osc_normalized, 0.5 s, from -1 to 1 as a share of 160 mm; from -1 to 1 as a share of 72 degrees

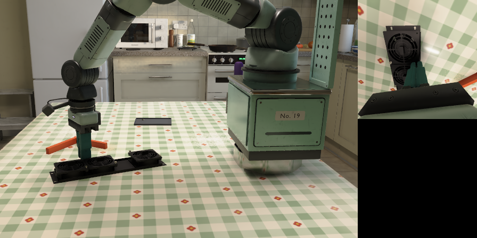R 524 13 42, 0 1 -100, 50 -86 -1, 5. Camera 362 1009 400, -10 -96 -25, -100 10 1

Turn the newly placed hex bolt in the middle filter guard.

[0.004, 0.004, 0.000, 0.006, -0.002, -0.632, 1.00]
